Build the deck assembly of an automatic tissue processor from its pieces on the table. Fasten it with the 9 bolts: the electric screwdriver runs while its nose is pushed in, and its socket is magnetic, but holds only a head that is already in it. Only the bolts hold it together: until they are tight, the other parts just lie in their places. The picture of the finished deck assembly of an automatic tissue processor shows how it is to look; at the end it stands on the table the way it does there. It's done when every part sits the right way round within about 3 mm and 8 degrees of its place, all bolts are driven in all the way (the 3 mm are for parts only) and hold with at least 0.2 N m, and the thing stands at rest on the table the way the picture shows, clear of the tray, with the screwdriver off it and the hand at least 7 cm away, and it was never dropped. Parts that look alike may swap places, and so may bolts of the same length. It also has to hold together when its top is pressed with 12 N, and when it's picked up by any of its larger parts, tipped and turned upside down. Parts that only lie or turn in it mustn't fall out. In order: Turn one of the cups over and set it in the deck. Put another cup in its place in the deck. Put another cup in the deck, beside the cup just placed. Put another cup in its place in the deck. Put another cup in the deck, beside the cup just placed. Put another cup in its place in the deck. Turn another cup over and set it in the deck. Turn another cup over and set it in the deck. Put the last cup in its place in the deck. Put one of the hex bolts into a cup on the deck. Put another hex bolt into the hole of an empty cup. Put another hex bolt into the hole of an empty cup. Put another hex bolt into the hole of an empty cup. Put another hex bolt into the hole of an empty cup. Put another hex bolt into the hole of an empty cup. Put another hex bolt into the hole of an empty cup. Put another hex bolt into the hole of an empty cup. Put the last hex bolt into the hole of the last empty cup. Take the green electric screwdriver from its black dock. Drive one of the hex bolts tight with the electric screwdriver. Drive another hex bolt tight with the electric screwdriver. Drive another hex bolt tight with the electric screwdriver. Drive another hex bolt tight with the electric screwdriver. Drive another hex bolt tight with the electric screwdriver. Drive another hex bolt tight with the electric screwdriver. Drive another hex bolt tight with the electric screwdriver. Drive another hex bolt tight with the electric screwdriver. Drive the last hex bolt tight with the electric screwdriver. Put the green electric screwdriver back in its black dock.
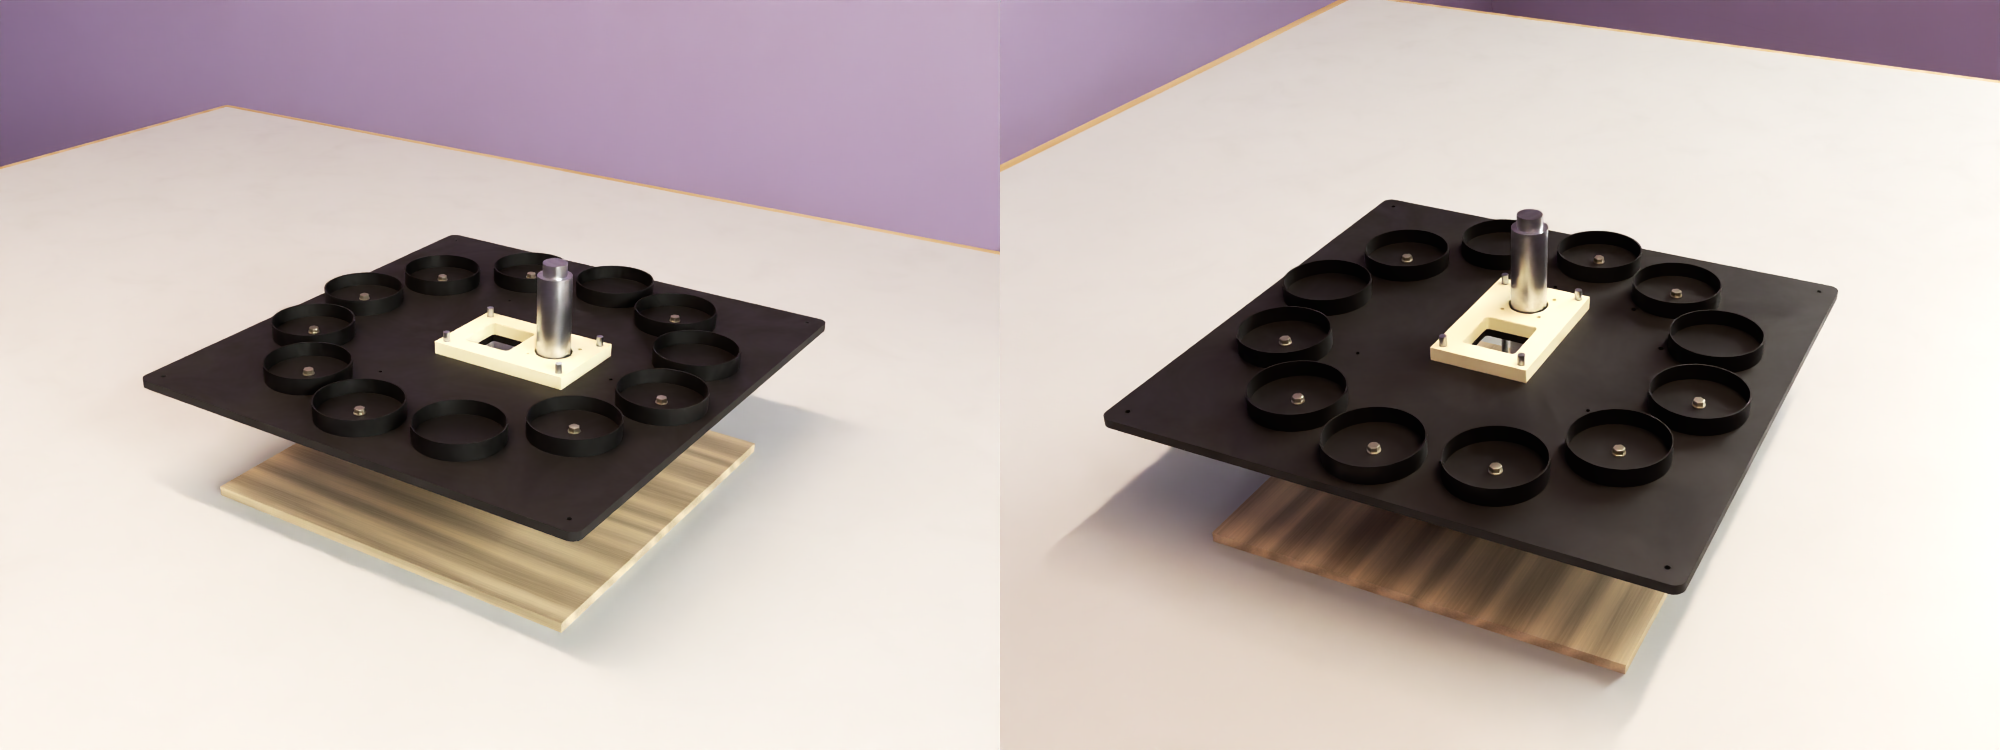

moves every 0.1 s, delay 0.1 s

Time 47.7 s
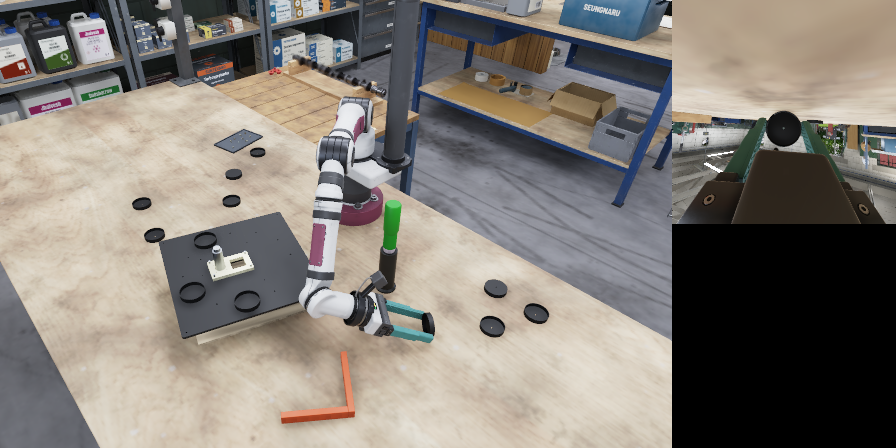C537 R550695417588546510488502599051

R493487500500500502500
R484483500500500506500
R473483500499499511500
R463485501499499515500
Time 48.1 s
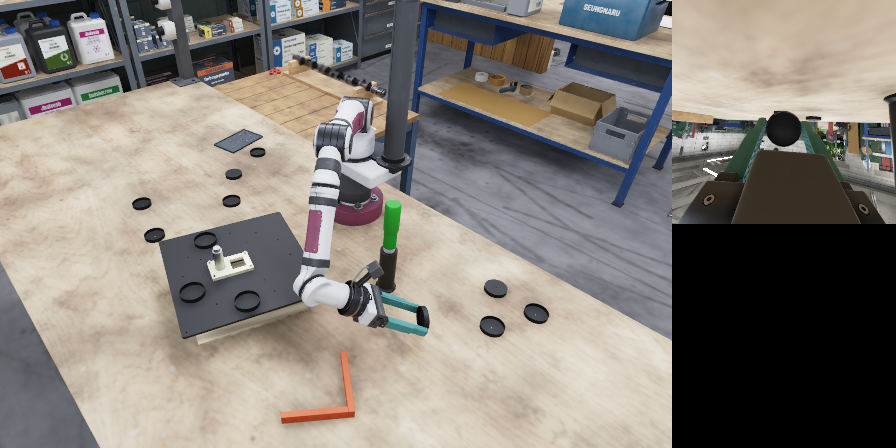C537 R547690417586550509489502599051

R457487502498499518500
R455487502498499519500
R454487501498500519500
R455487500498500519500
